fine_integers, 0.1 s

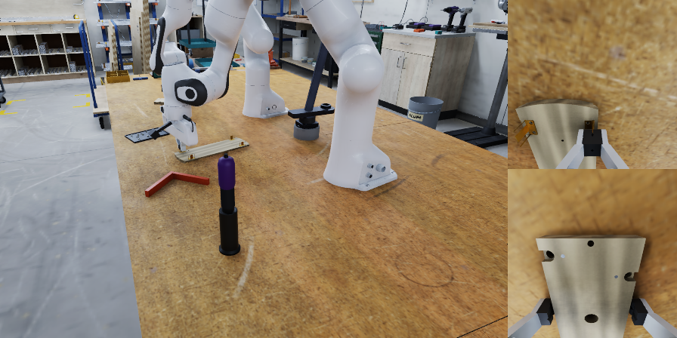R 391 -691 15, -1 0 -100, 45 89 -1, 80. L 490 -11 29, 0 0 -100, 23 -97 0, 0. Camera 692 1173 509, -33 -84 -44, -93 37 0
39106,-69128,1490,-7200,-30529,75,8000,48981,-1073,2881,31204,3598,35,0

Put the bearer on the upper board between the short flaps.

39010,-69092,1491,-7196,-30528,79,4000,48979,-1073,2788,31196,3593,49,0
